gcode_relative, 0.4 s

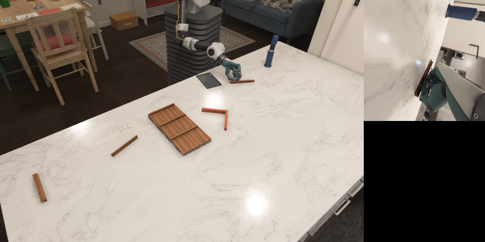R 593 -436 15, 59 -64 -49, 71 70 -7, 0, tips 18 40 106, 19 53 108, 7 43 72, -10 40 64, -21 39 58. Base. Camera 1121 -1612 832, -46 58 -67, 79 61 -1

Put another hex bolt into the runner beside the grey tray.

G91 G1 X1.0 Y-0.3 Z-1.3 A0.0 B0.0 C0.0 S0.3
